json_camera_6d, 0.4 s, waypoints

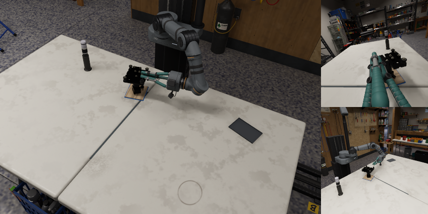R -88 -169 1454, -96 -23 17, 26 -93 24, 8. Base. Camera 1098, 4 -71 -71
{"arm": {"position": [-0.088, -0.169, 1.454], "rotation": [-0.103, -0.274, -0.956, 0.263, -0.935, 0.239], "gripper": 0.008}, "base": [0.000, 0.000, 0.000]}

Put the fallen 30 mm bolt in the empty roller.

{"arm": {"position": [-0.088, -0.165, 1.458], "rotation": [-0.103, -0.275, -0.956, 0.262, -0.935, 0.241], "gripper": 0.000}, "base": [0.000, 0.000, 0.000]}
